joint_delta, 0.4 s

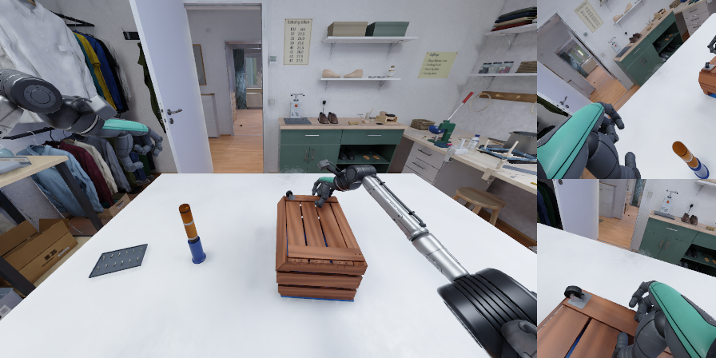R joints 60 25 -33 65 49 -62 26, 703 -174 920, 2 41 -91, 100 -5 0, 27, tips 16 18 107, 16 76 108, 6 44 74, -10 41 66, -22 39 59. L joints 70 61 -32 101 70 -80 13, 568 306 1138, 17 -5 -98, -95 25 -18, 25, tips 16 -19 107, 16 -75 108, 7 -44 74, -10 -40 66, -21 -39 60. Torso joints 251. Base. Head 0 23. Camera 146 0 1329, 87 0 -49, 0 -100 0

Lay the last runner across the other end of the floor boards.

R500500500500500500500492t501505500i501492500m500500500r500500500l500500500 L500500500500500500500499t500500500i500500500m500500499r500500500l500500500 B500500500
